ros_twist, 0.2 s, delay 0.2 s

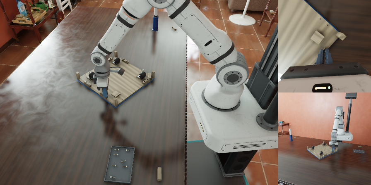R 571 -151 35, 0 0 -100, 7 100 0, 6. Base. Camera 486 645 776, -7 -73 -68, -99 10 0

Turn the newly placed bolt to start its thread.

twist: {linear: {x: 0.000, y: 0.000, z: 0.000}, angular: {x: 0.00, y: 0.01, z: 0.00}}
gripper: {position: 0.005}
cmd_vel: {linear: {x: 0.000, y: 0.000}, angular: {z: 0.00}}
